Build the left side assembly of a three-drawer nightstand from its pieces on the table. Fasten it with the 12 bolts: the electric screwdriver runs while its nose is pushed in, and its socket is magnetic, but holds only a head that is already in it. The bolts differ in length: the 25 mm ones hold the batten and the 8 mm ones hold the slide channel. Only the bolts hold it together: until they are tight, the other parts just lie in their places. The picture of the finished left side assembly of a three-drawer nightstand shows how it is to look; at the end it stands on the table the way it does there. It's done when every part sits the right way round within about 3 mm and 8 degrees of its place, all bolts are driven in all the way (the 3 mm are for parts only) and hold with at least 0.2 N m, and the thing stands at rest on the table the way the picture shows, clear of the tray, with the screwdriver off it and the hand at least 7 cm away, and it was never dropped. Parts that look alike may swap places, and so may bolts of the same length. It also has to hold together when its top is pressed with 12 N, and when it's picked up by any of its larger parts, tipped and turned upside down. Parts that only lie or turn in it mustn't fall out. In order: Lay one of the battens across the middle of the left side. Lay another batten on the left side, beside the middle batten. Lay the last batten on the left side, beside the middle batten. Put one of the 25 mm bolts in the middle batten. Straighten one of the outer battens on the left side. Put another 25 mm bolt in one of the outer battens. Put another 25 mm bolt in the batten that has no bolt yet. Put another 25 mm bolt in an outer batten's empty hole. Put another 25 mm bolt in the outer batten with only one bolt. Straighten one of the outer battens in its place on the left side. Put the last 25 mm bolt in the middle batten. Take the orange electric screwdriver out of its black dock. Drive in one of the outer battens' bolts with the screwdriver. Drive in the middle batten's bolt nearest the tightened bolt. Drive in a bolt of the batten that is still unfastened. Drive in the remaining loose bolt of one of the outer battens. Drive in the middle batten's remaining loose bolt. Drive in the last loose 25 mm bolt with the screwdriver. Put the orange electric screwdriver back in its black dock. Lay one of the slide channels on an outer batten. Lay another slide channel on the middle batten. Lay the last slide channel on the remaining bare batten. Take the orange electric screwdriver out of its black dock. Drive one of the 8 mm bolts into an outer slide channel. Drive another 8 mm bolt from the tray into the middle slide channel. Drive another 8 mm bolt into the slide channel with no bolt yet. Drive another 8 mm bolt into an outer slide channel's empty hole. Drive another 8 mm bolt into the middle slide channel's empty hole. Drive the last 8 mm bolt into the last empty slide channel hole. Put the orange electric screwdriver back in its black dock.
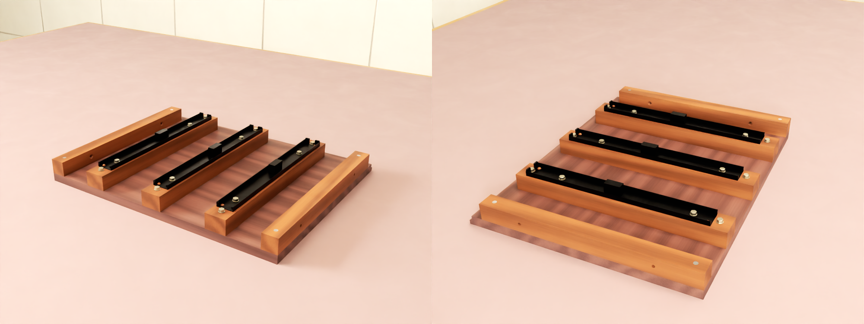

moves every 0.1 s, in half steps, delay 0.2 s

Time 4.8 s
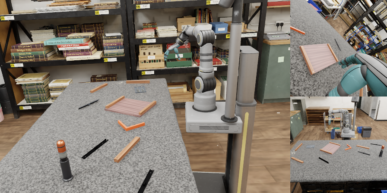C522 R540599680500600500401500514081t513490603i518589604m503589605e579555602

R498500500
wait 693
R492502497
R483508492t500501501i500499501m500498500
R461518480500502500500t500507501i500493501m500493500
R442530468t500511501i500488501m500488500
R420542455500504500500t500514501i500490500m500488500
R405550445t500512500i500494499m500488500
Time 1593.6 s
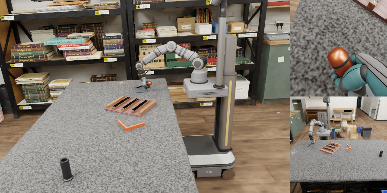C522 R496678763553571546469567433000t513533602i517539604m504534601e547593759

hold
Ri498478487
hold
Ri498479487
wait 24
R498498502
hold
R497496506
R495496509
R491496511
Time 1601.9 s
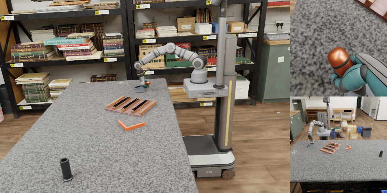C522 R493678766553571546469567433000t513533602i517538604m504534601e546596759

R496498504
R496498504
R496496504
R496496504
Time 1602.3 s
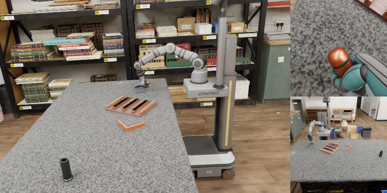C522 R492678767553571546469567433000t513533602i517538604m504534601e545597759

R496496504
R500498500
hold
hold
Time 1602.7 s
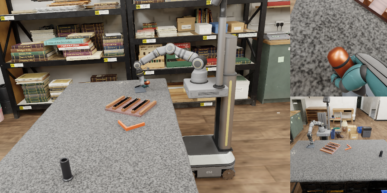C522 R492678767553571546469567433000t513533602i517538604m504534601e545597759

hold
hold
hold
hold
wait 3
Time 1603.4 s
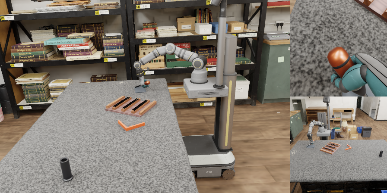C522 R492678767553571546469567433000t513533602i517538604m504534601e545597759

hold
hold
hold
hold
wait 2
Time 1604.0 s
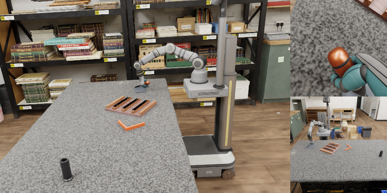C522 R492678767553571546469567433000t513533602i517538604m504534601e545597759

hold
hold
hold
hold
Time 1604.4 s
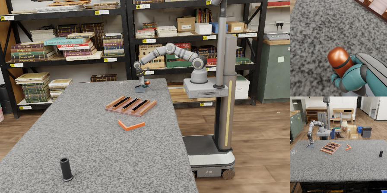C522 R492678767553571546469567433000t513533602i517538604m504534601e545597759

hold
hold
hold
hold
hold
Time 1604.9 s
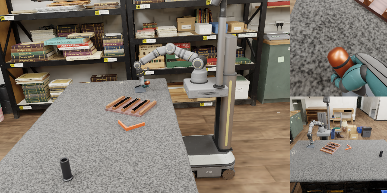C522 R492678767553571546469567433000t513533602i517538604m504534601e545597759

hold
hold
hold
hold
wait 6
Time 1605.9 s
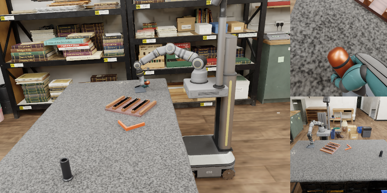C522 R492678767553571546469567433000t513533602i517538604m504534601e545597759

hold
hold
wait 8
R498500500495504505500
R498500498487508512500
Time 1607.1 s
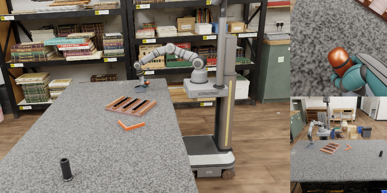C522 R492678767553571546469567433000t513533602i517538604m504534601e545597759

R498500496482512518500
R498502496478514521500
R496502496476514523500
R496502496476514523500
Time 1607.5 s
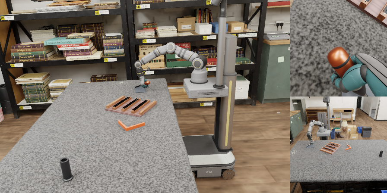C522 R492678766551577540462561430000t513533602i517538604m504534601e547596761

R495500495476516523500
R495500495476516523500
R496500496480512518500
R498498498
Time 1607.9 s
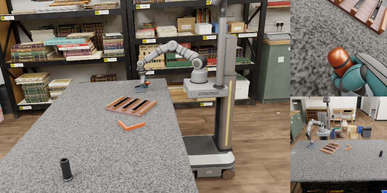C522 R491679765544586526450547427000t513533602i517538604m504534601e551593766

R498498500493504507500
R500498500
hold
hold
